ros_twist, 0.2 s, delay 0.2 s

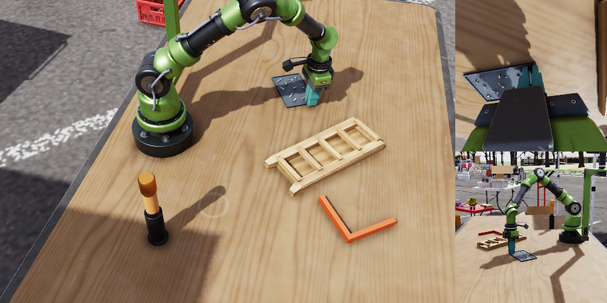R 384 239 17, 0 1 -100, 47 -88 0, 8. Camera 374 -795 888, -16 65 -74, 97 24 1

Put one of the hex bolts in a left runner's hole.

twist: {linear: {x: -0.007, y: 0.004, z: 0.051}, angular: {x: 0.00, y: 0.00, z: 0.04}}
gripper: {position: 0.009}
